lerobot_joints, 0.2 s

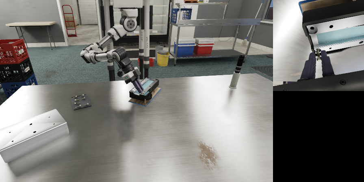R joints 77 58 -92 121 72 -73 -18, 690 26 90, 27 48 -83, -86 52 2, 14. Torso joints 673. Base. Camera 1500 -92 520, -88 10 -47, 12 99 -1
{"j1.pos": 76.8, "j2.pos": 58.3, "j3.pos": -91.8, "j4.pos": 121.1, "j5.pos": 72.4, "j6.pos": -72.9, "j7.pos": -17.6, "grip.pos": 12, "t1.pos": 672.9, "forward.pos": 0.0, "left.pos": 0.0, "turn_left.pos": 0.0}

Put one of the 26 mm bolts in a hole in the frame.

{"j1.pos": 76.9, "j2.pos": 58.2, "j3.pos": -91.9, "j4.pos": 121.0, "j5.pos": 72.3, "j6.pos": -72.8, "j7.pos": -17.8, "grip.pos": 8, "t1.pos": 672.9, "forward.pos": 0.0, "left.pos": 0.2, "turn_left.pos": 0.0}
